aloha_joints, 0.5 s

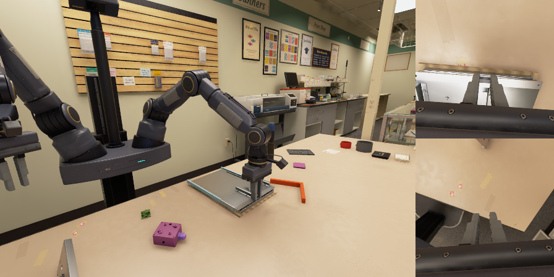R joints 24 13 15 117 -30 52 -17, 371 -302 963, 0 0 -100, 46 -89 0, 16. L joints 0 67 -30 57 9 55 165, 617 319 798, -1 0 -100, 4 -100 0, 17. Torso joints 530. Base. Camera 997 -178 1163, -78 58 -24, 61 79 -4
[0.001, 1.176, -0.522, 0.996, 0.165, 0.955, 2.888, 0.15, 0.420, 0.222, 0.267, 2.036, -0.527, 0.903, -0.300, 0.14, 0.530, 0.000, 0.000, 0.000]

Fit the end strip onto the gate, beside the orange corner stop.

[0.002, 1.181, -0.522, 0.988, 0.165, 0.960, 2.889, 0.27, 0.420, 0.222, 0.267, 2.036, -0.527, 0.903, -0.300, 0.14, 0.530, 0.000, 0.000, 0.000]
